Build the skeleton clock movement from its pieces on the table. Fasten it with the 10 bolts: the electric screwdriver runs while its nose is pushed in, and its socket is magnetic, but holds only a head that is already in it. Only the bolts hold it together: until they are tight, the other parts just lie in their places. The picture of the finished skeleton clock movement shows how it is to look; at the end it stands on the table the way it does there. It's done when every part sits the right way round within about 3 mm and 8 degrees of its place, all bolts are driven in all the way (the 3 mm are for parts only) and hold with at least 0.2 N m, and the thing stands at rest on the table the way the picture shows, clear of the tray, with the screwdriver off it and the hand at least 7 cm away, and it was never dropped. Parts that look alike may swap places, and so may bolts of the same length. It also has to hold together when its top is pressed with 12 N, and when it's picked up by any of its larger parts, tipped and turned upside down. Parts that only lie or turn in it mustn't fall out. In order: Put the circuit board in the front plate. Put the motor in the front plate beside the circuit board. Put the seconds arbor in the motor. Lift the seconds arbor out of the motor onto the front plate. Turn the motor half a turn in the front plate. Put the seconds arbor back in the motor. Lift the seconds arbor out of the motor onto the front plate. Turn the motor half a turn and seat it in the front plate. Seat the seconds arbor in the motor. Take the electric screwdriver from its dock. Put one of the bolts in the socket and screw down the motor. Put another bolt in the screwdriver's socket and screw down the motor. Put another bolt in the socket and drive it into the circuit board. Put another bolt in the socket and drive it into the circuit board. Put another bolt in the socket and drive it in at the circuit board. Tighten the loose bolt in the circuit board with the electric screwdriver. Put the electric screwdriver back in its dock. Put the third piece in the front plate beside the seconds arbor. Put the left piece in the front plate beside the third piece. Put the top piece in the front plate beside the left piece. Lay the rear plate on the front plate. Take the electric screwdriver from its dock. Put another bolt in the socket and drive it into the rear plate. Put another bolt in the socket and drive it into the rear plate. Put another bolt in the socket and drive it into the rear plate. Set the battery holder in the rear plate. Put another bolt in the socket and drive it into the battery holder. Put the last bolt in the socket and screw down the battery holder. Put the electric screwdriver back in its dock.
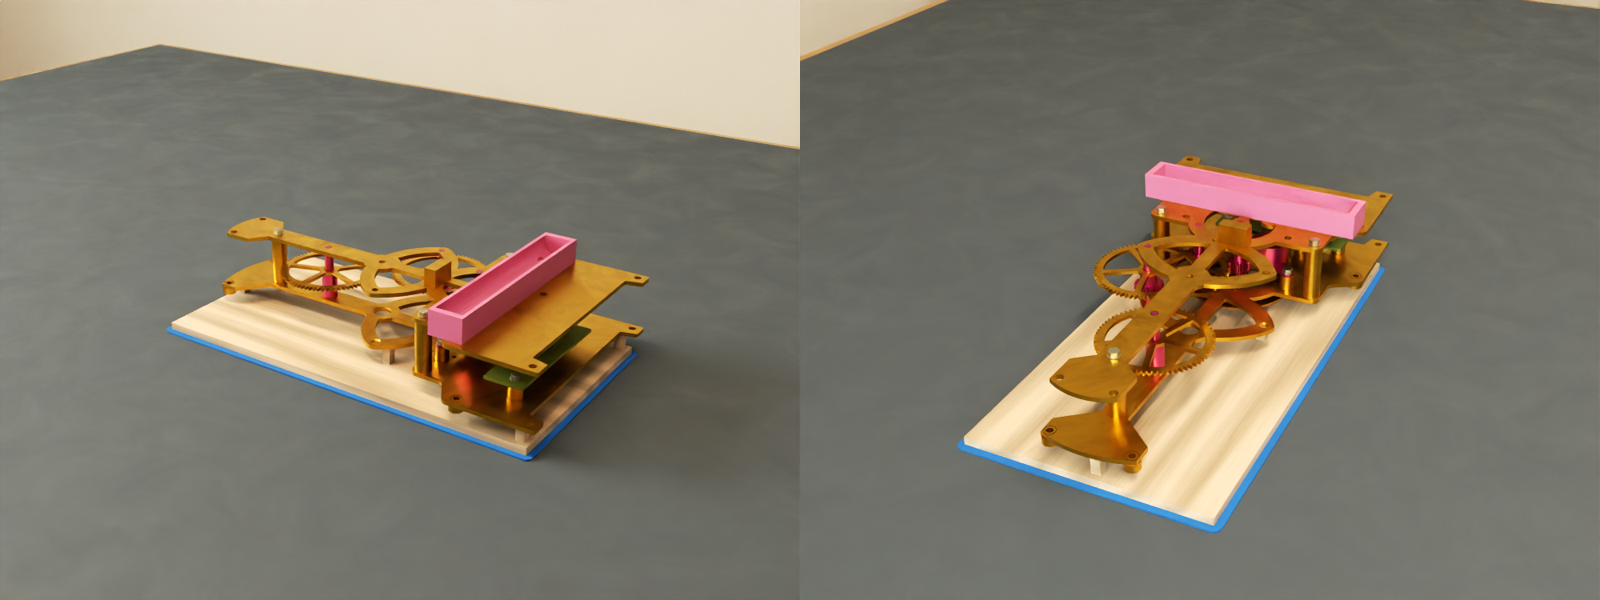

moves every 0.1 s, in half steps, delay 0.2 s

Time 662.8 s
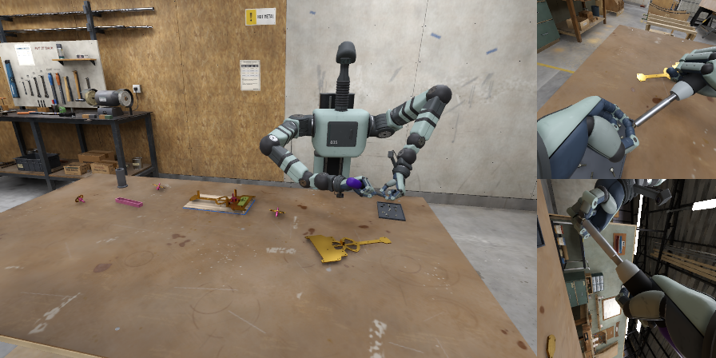C519 R591601484543543421568427497000t530554586i517530560m505530559r492527556e501572560 L611613511422562500469462587000t515467590i516457592m505462553r492463547e677521564

hold
R496498504
R496500504
R496500504t499509494
R499500501
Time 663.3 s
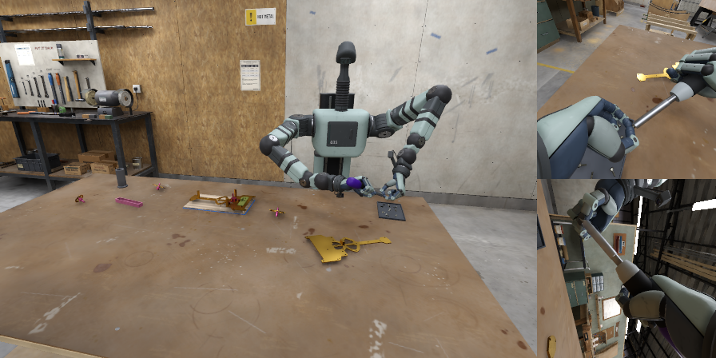C519 R591601485543543421568427497000t530554586i517530560m505530559r492527556e501572560 L611613511422562500469462587000t515467590i516457592m505462553r492463547e677521564

R500498500
R501498499
R504496499
R503494500r499510483
R504492501
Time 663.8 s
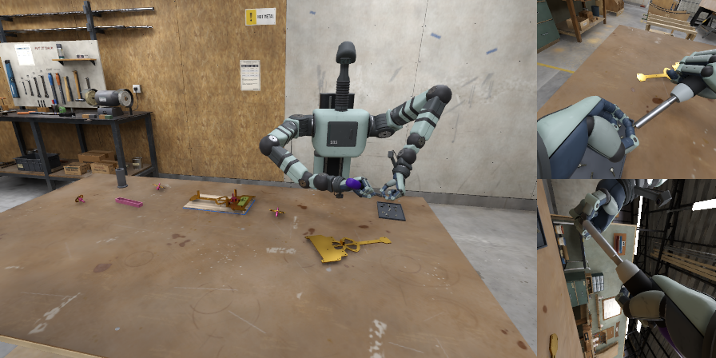C519 R591602484543543421568427497000t530554586i517530560m505530559r492527556e502572559 L611613511422562500469462587000t515467590i516457592m505462553r492463547e677521564

R503492503
hold
R500494506
R499496507
R496498507
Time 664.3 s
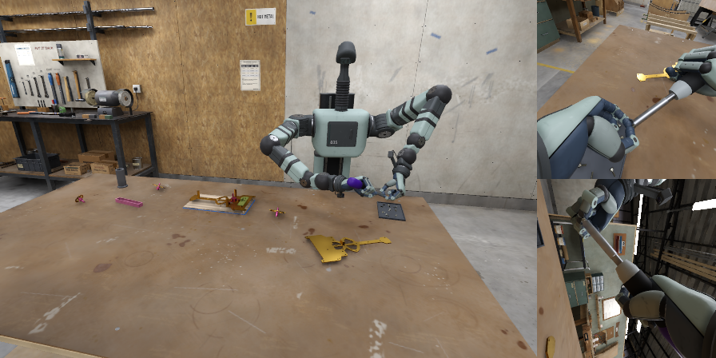C519 R592601484543543421568427497000t530554586i517530560m505530559r492527556e502571559 L611613511422562500469462587000t515467590i516457592m505462553r492463547e677521564

Rt498509494
R497500503
hold
R499500501
R500498500
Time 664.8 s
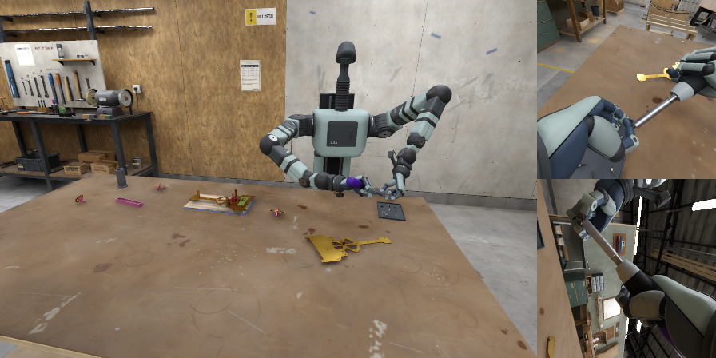C519 R591601485543543421568427497000t530554586i517530560m505530559r492527556e501571560 L611613511422562500469462587000t515467590i516457592m505462553r492463547e677521564

R501498499
hold
R501496504
hold
hold
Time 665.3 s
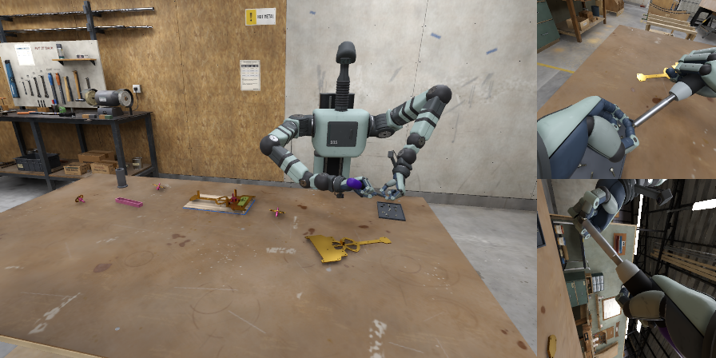C519 R591601484543543421568427497000t530554586i517530560m505530559r492527556e502572559 L611613511422562500469462587000t515467590i516457592m505462553r492463547e677521564

hold
hold
hold
Lt503488494
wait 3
Li503512490
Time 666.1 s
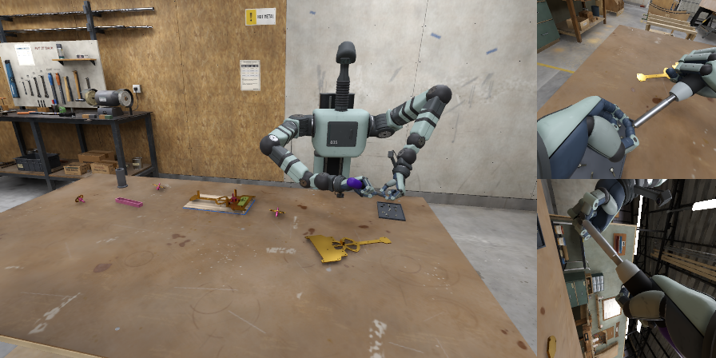C519 R591601484543543421568427497000t530554586i517530560m505530559r492527556e502571559 L611613511422562500469462587000t515467590i516457592m505462553r492463547e677521564

hold
hold
hold
R497498503
hold
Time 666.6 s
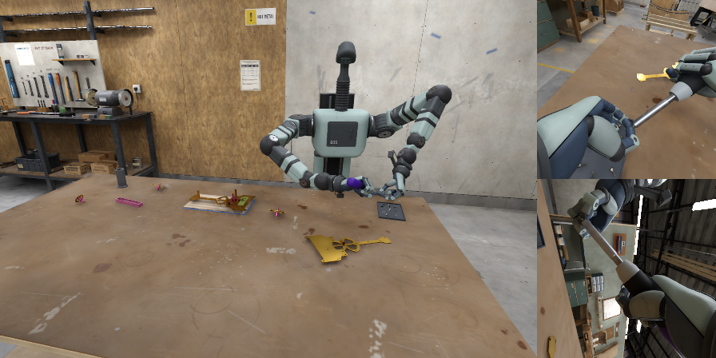C519 R591601484543543421568427497000t530554586i517530560m505530559r492527556e502571559 L611613511422562500469462587000t515467591i516457592m506462553r492463547e677521564

hold
Rt499509494
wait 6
R500500503506502503500
R499504504516508510500
R496506507523514514500e490474502
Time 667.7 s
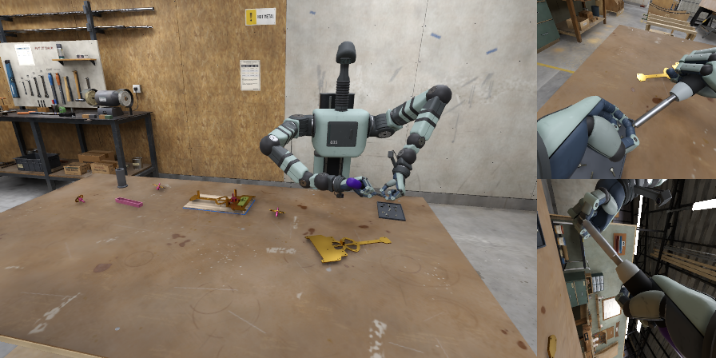C519 R591601484543544421568427496000t530554586i517530560m505530559r492526556e501571559 L611613511422562500469462587000t515467591i516457592m506462553r492463547e677521564

R495506509526516516500t498509494
R495506509527516518500
R495504509527516518500
R495502509527516518500
R493502510527516518500
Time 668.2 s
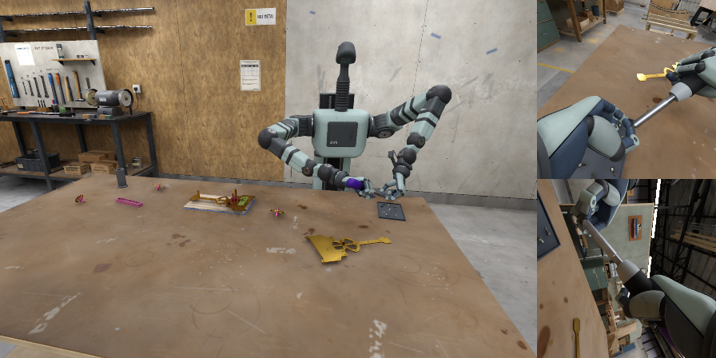C519 R589605486522569431576443468000t530554586i517530560m505530559r492526555e500562559 L612613511422562500469462587000t516467591i516457592m506462553r492463547e677521564

R495502509524514515500
R497500506514508508500
hold
R499496504501502501500
hold
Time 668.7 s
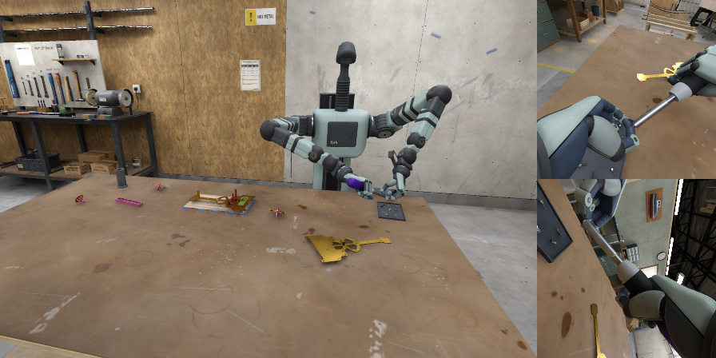C519 R587606487511579439577455455000t530554586i517530560m505530559r492526555e502555559 L612613511422562500469462587000t516467591i516457592m506462553r492463547e677521564

hold
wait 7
R499496501
R496496501
hold
hold
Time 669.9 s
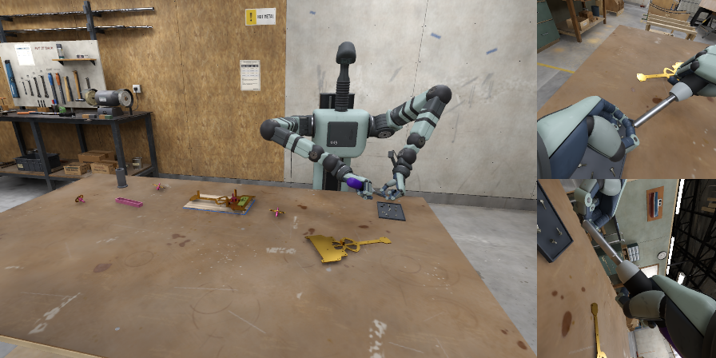C519 R587606487511579439577455455000t530554586i517530560m505530559r492526555e502554559 L611613511422562500469462587000t516467591i516457592m506462553r492463547e677521564

R499496501 Lt502488493
hold
hold
R500496503
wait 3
R499500507507504504500
R499504510517510511500 Lt501488493
R499504510523512514500e527478490 L500498503
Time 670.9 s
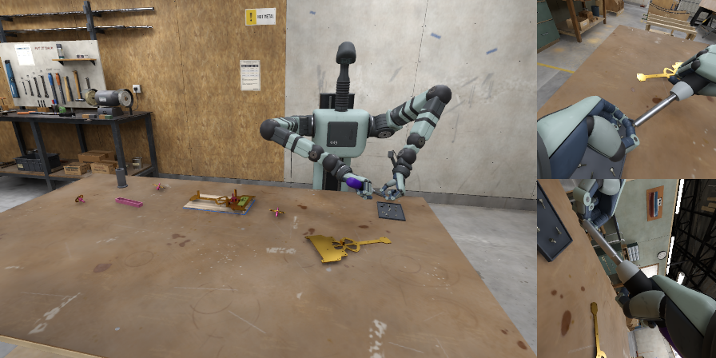C519 R587606487510579440577456454000t530554586i517530560m505530559r492526555e502554558 L611613511422562500469462587000t516467591i516457592m506462553r492463547e677521564

R495502511524514515500
R490500513524516515500
R492500511526516516500
R493500510526514516500
R495500511524514515500
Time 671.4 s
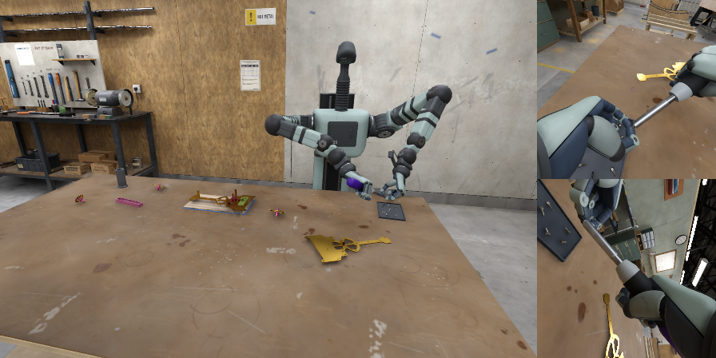C519 R585608490493590457574476438000t530554586i517530560m505530559r492526555e510546556 L612613511422562500469462587000t515467591i516457592m506462553r492463547e677521564

R495500511517512511500
hold
hold
hold
hold
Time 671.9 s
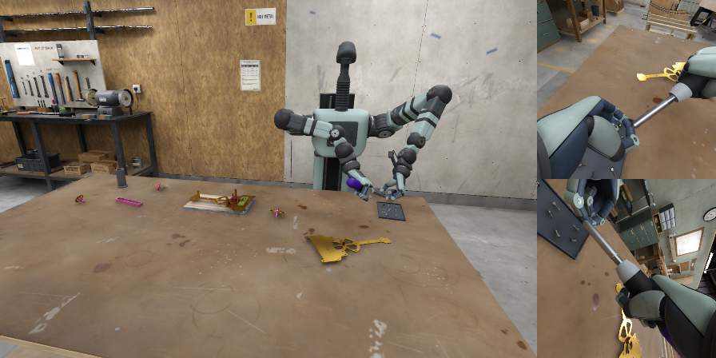C519 R583609492482594473570493429000t530554586i517530560m505530559r492526555e517543554 L612613511422562500469462587000t515467591i516457592m506462553r492463547e677521564

hold
Rt499509494r500510484
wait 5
Rr499510484
R499496501 Li503513490
hold
hold
hold
hold
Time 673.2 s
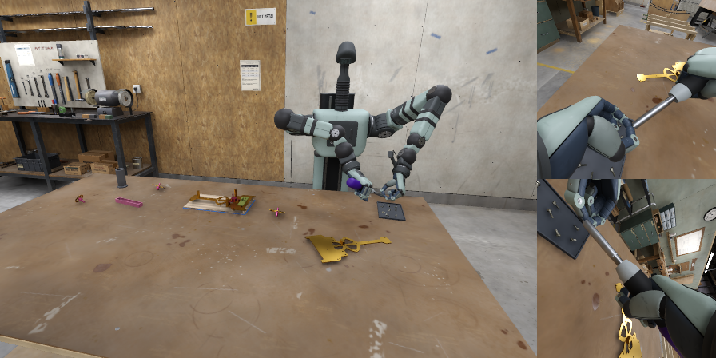C519 R583609492482594472570493429000t530555586i517530560m505530559r492526556e517543554 L611613511422562500469462587000t515467591i516457592m506462553r492463547e677521564

hold
Rt498509494
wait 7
Lt500493497i501508495
Lt500499500i500501500
Lt500501500i500499500
Li499499500
Lt500502500i500498500
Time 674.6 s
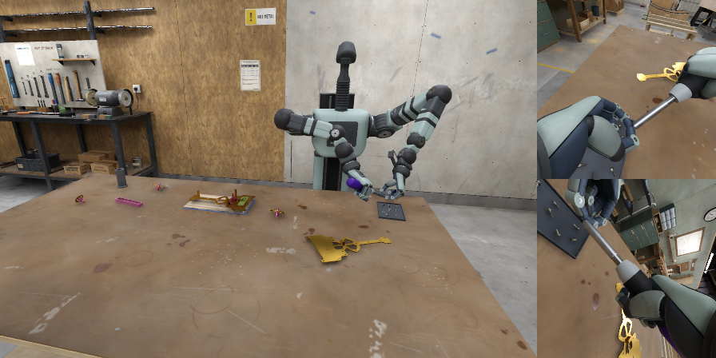C519 R583609492481594472570493429000t530555586i517530560m505530559r492526555e517543554 L612613511422562500469462587000t515468591i516457592m505462553r492463547e677520564

Lt500502500
Lt500505500i499495500
R500496503 Lt500504500i499494500m500501504r500502504
Lt500502500m500500505r500503505
Lt499499500m500500505r500502506
Lm500500505r500501505
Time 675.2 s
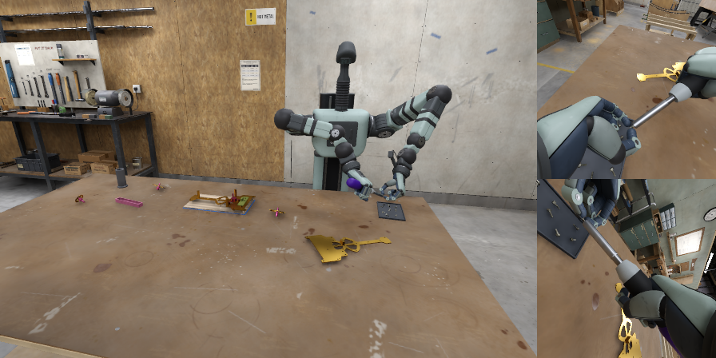C519 R583609492482594472570493429000t530555586i517530560m505530559r492526555e517543554 L611613511422562500469462587003t515473591i516450592m506463556r492465550e677521564

Lm500501504
hold
hold
hold
hold
hold
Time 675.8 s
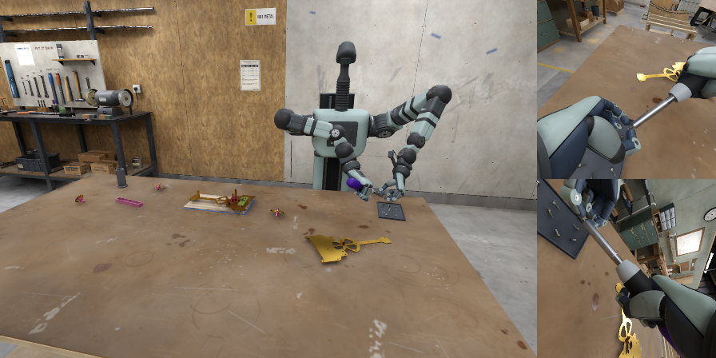C519 R583609492482594472570493429000t530555586i517530560m505530559r492526555e517543554 L611613511422562500469462587002t515471591i515450592m506464562r492466555e677521564

Ri502507485
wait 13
Ri501507485
hold
hold
hold
hold
hold
hold
hold
hold
hold
hold
Rr499510484
hold
hold
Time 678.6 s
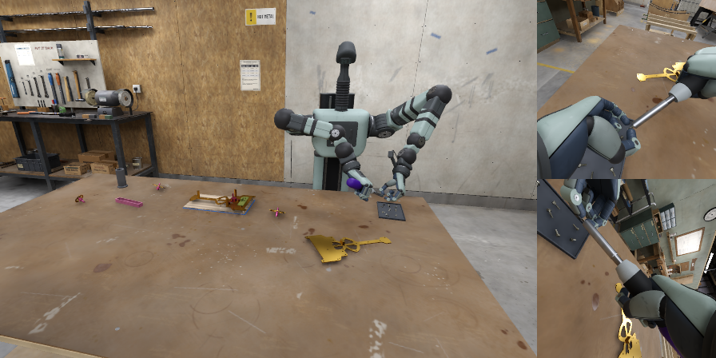C519 R583609492482594472570493429000t530555586i517530560m505530559r492526555e517543554 L611613511422562500469462587002t515471591i515450592m506464562r492466555e677521564

hold
Lt500501500
R489486497 L500498503500500497500t500502500i499498500
R477472489 L501496501498502493500i499498499
R460456489500502503500 L506494500497506489500
R448444494499504507500 L508494500496510487500
R432446510497508514500m501507486e469472520 L511492500495510485500
R418462527498512520500 L513492501495510482500
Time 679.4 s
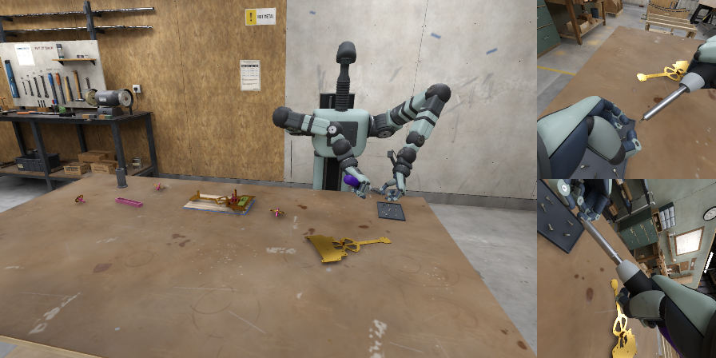C519 R577602489480594472569494428000t530555586i517530560m505530559r492526555e513538557 L613612511425567501470465589005t514473591i515448591m506464562r492466555e675518565

R410472533496514524500 L513492501495510482500
R406476534495516526500 L511492500494510483500
R407478536496516524500 L513492498495512482500
R407478539496516524500 L513494498495512482500
R407476539496516527500 L511492497494510483500
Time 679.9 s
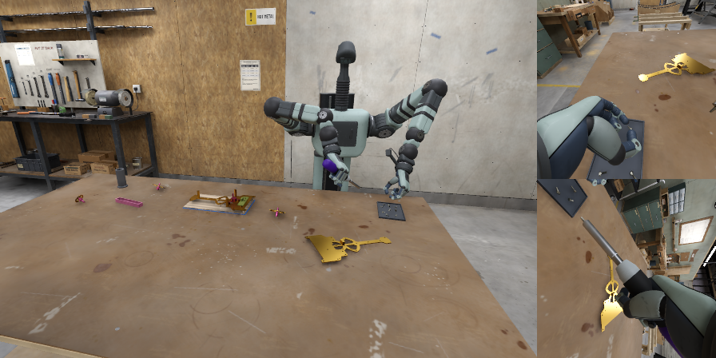C519 R551593497456586473559505420000t530555586i517530559m505530559r492526555e504530565 L617611511439579505474474593005t514473591i515448591m506464562r492466555e671513567

R410474536496516527500e492452537 L511492500494510483500
R410474530498514526500e501440545 L514492500495510482500
R404472533495516526500e498446545 L514492500495510482500
R407470533495516526500m500507486e498456540 L513492498495510482500
R407472533496516524500e502458538 L513494498497512483500
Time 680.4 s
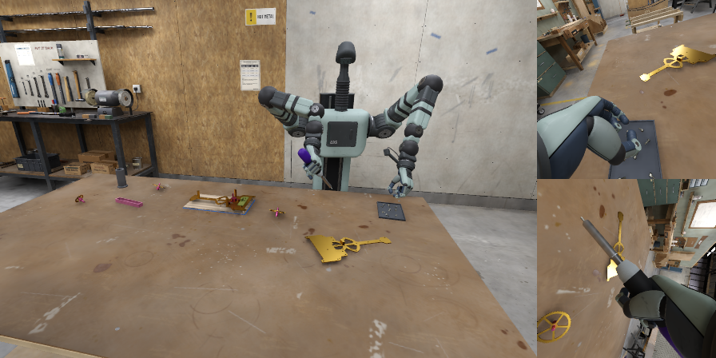C519 R528587505436573477547514413000t530555586i517530559m505530559r492526555e500518576 L620610510452587506480482596005t514473591i515448591m506464562r492466555e667510569

R407476533496516524500e506462537 L513494498497512483500
R410480533496516524500e508468532 L514494500494510483500
R412480531498514526500 L513494501494510483500
R410478536496514527500e501482525 L513492501495510482500
R407478536495516526500 L513492501495510482500
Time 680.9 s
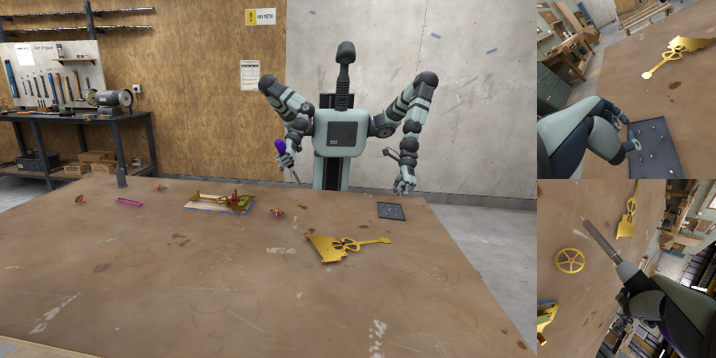C519 R502581515418555485530519406000t530555586i517530559m505530559r492526555e500509586 L624608509467594506487489599005t514473591i515448591m506464562r492466555e662507570

R406476532495516523500e498488520 L513494501495512482500
R406476532496516524500e503486520 L513494501495512482500
R407474533495514526500 L511494500494510483500
R407476536495516526500 L513494501494510483500
R409478534496516524500m500507487e497498506 L514492500495510482500
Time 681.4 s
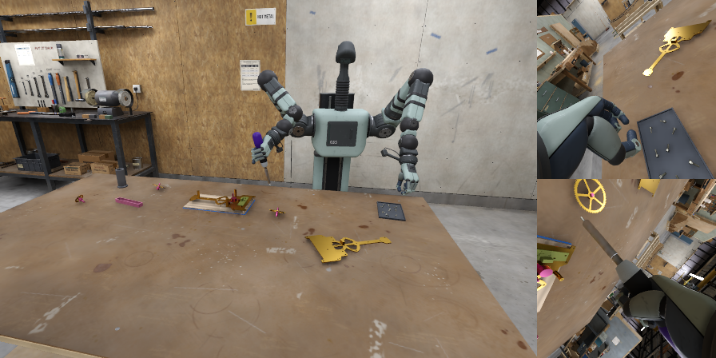C519 R473574525405531497510520403000t530555586i517530559m505530559r492526555e499505593 L628607508486599504497496600005t514473591i515448591m506464562r492466555e657504571

R424488527498512520500e507496496 L511494500495510485500
R447502518497508514500t499508494 L510496501497508489500
R472516512497506509500 L509498503497506492500
R490524507 L507498501498504493500
R501518504
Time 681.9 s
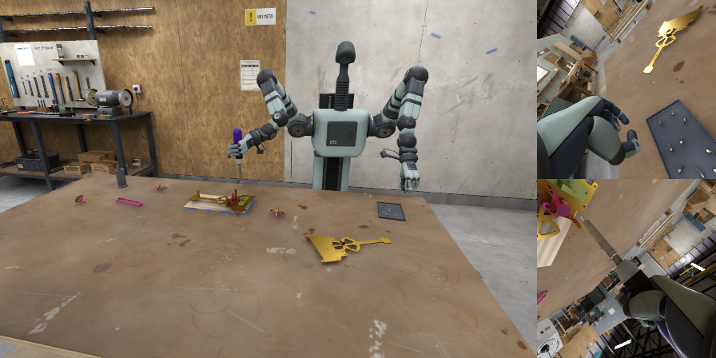C519 R455572531401516506497518402000t530555586i517530559m505530559r492526555e498506591 L631606508498600501504499600005t514473591i515448591m506464562r492466555e654502572

hold
Ri502507485
R504496501
L503500503
hold
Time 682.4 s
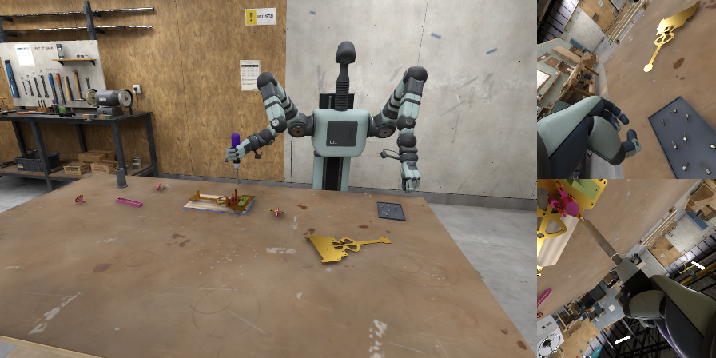C519 R455575531401515507496518402000t530555585i517530559m505530559r492526555e499508589 L632606508500600501505499600005t514473591i515448591m506464562r492466555e653502572

Rt498508495
hold
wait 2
Rr500510484
hold
hold
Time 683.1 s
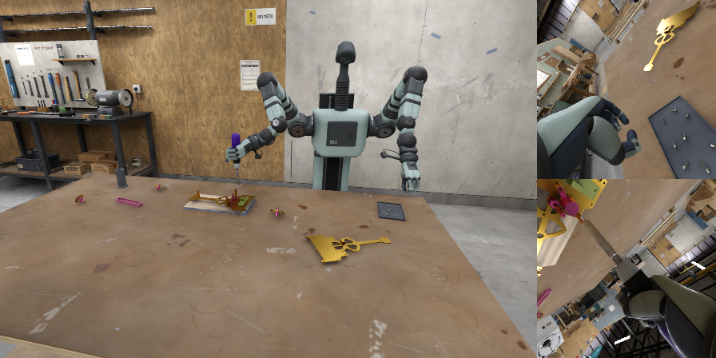C519 R455575531401515507496518402000t530555586i517530559m505530559r493526555e499508589 L632606508500600501505499600005t514473591i515448591m506464562r492466555e653502572

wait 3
Rr499510484
hold
Ri501507486
hold
hold
Rm499506486
hold
hold
R503500503
R503512500
R504528496499498499500m500507486
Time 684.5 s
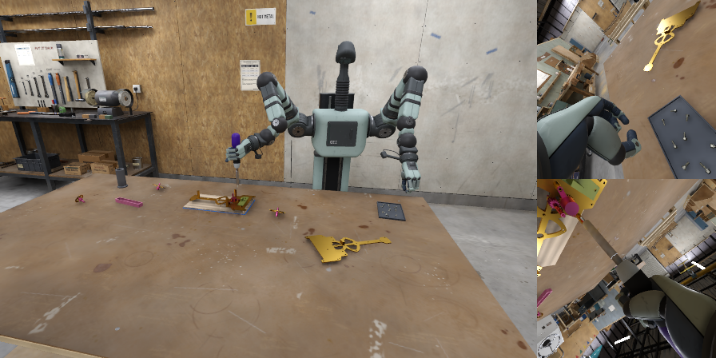C519 R455576531401515507496518402000t530555586i517531560m504530559r492526555e499508589 L632606508500600501505499600005t514473591i515448591m506464562r492466555e653502572

R504538496
R503542500
R503536503m501507486e519520463
R504528504i501506485
R504512504
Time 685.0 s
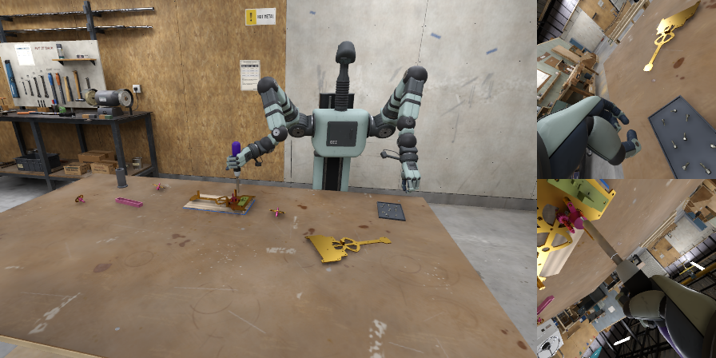C519 R455586530401515506497517402000t530555586i517531560m504530559r492526555e501513580 L632606508500600501505499600005t514473591i515448591m506464562r492466555e653502572

hold
hold
hold
hold
hold
hold
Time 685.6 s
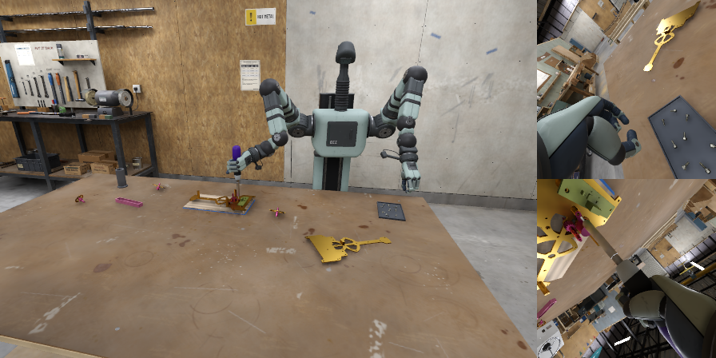C519 R455588530401515506497517402000t530555586i516530560m505530559r492526555e502514578 L632606508500600501505499600005t514473591i515448591m506464562r492466555e653502573

hold
hold
hold
hold
Ri502506485
hold
hold
hold
Rm500507487
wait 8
Ri501506485
Rr499510484
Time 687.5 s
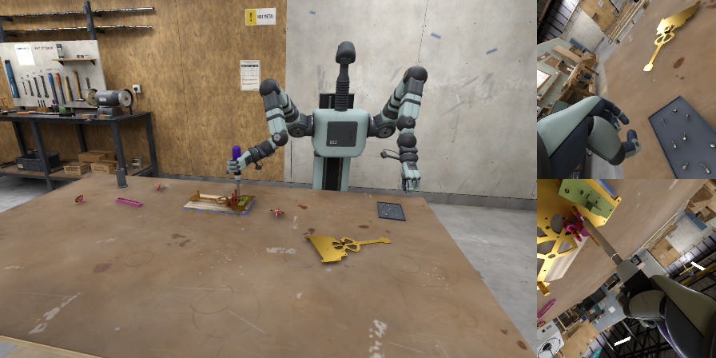C519 R455588530401515506497517402000t530555586i517530560m505530559r492526555e502514578 L632606508500600501505499600005t514473591i515448591m506464562r492466555e653502573

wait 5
Rm499507486
hold
hold
hold
hold
Rm500507486
hold
Rm501507486
hold
hold
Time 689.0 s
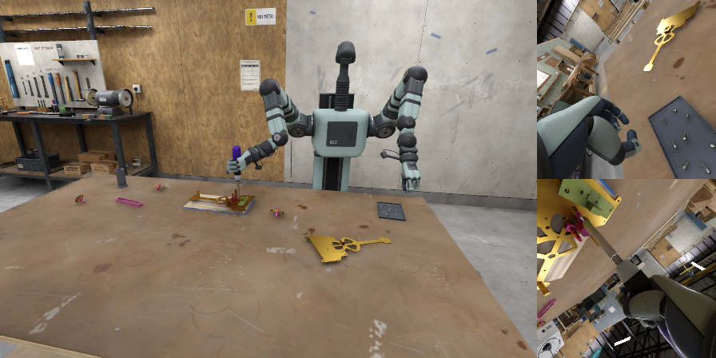C519 R455588530401515506497517402000t530555586i517530560m505530559r492526555e502514578 L632606508500600501505499600005t514473591i515448591m506464562r492466555e653502573

hold
hold
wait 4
R503498503
R503500503
R503500503t498508495
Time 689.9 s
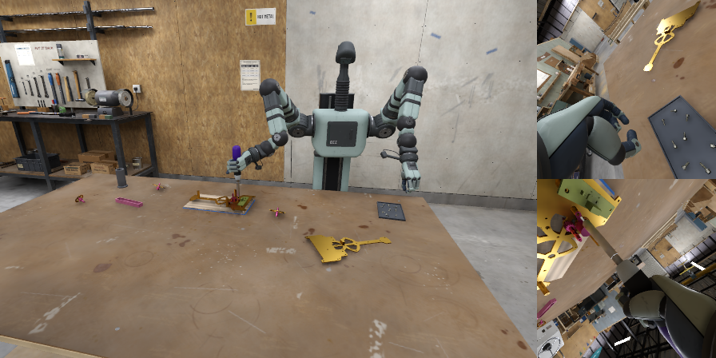C519 R455588530401515506497517402000t530555586i517530560m505530559r492526555e502514578 L632606508500600501505499600005t514473591i515448591m506464562r492466555e653502573

R503500503
R503500503
R504500504
hold
R503500503
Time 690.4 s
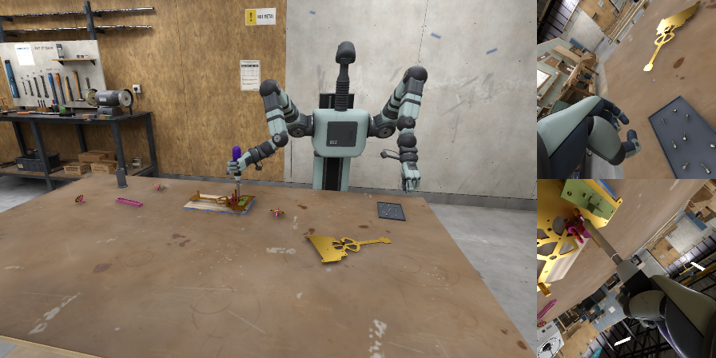C519 R455589531401515506497517402000t530555586i517530560m505530559r492526555e502515577 L632606508500600501505499600005t514473591i515448591m506464562r492466555e653502573

hold
R501500501r500510484
hold
R504500501
R503500503
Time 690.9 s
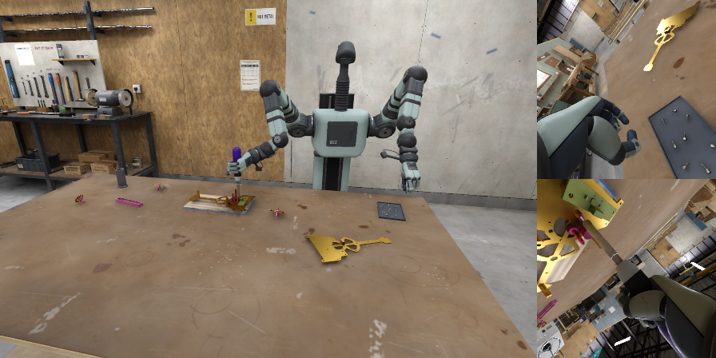C519 R455589530401515506497517402000t530555586i517530560m505530559r493526555e502515576 L632606508500600501505499600005t514473591i515448591m506464562r492466555e653502573

R503500503
R503500503m500507487
R503500503r499510484
hold
R501498501
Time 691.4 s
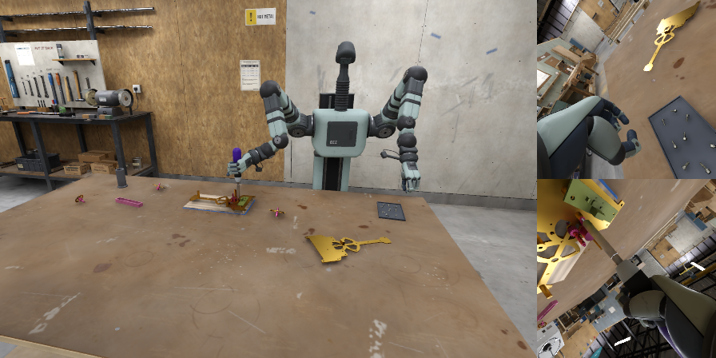C519 R455590531401515506497517402000t530555586i517530560m505530559r493526555e502516576 L632606508500600501505499600005t514473591i515448591m506464562r492466555e653502573

R501498501
R503500503
hold
hold
hold
hold
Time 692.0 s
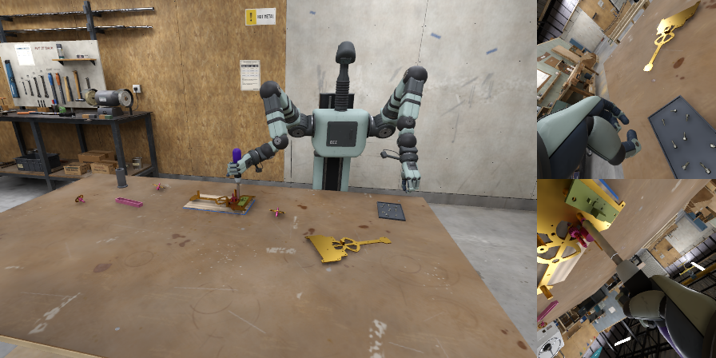C519 R455590531401515506497518402000t530555586i517530560m505530559r492526555e502516575 L632606508500600501505499600005t514473591i515448591m506464562r492466555e653502573

R504498501
hold
R503496503
hold
hold
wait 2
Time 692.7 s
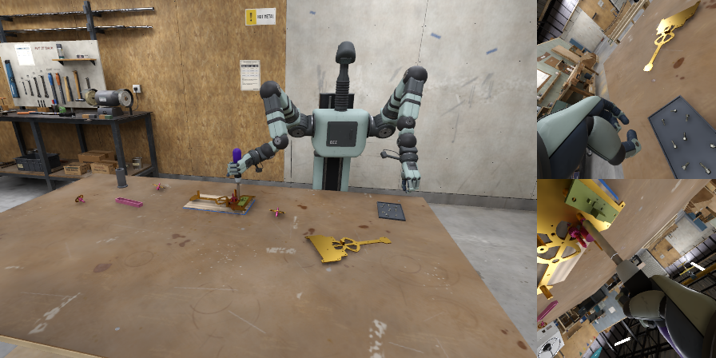C519 R455590530401515506497518402000t530555586i517530560m505530559r492526555e502516575 L632606508500600501505499600005t514473591i515448591m506464562r492466555e653502573

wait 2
R503498500
Re511498494
hold
Rt499508494
hold
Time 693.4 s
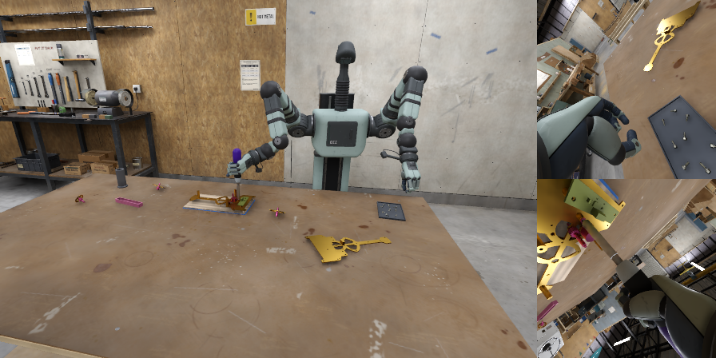C519 R455590530401515506497518402000t530555586i517530560m505530559r492526555e504516574 L632606508500600500505499600005t514473591i515448591m506464562r492466555e653502572

hold
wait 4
R503500503
hold
R501500501
hold
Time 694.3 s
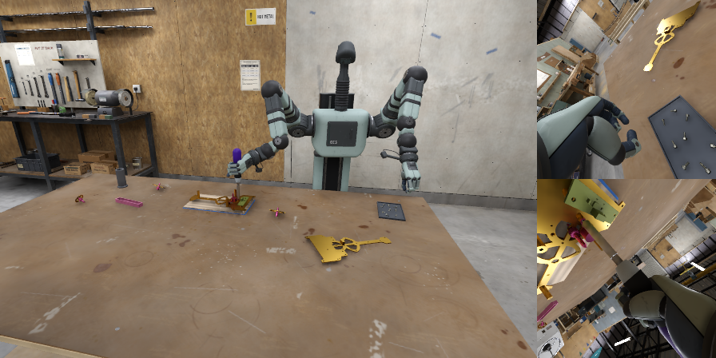C519 R455590530401515506497518402000t530555585i517530560m505530559r492526555e504516575 L632606508500600501505499600005t514473591i515448591m506464562r492466555e653502572

Ri502506484
hold
Rt498508495
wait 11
Ri501506485
hold
hold
hold
hold
hold
hold
R503498500m500506486
R503496500
hold
